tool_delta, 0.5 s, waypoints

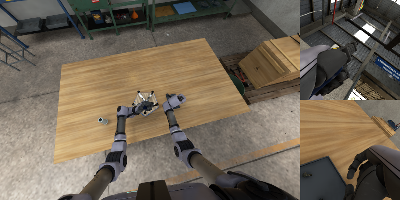R 250 856 327, 1 100 0, 78 0 63, 2, tips 15 34 108, 22 58 110, 5 43 74, -11 40 66, -27 38 59. L 16 586 152, 79 -34 -52, -21 64 -74, 0, tips 66 -94 79, 21 -41 73, 5 -39 73, -11 -36 71, -28 -44 73. Base. Camera 890, 0 93 36, 100 0 0

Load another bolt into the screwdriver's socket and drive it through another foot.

R500501500500500500499t500500500i500499500m500500500r500500500l500500500 L500499500500499500500t498499500i500499496m500498495r500498495l500500498 B524593446
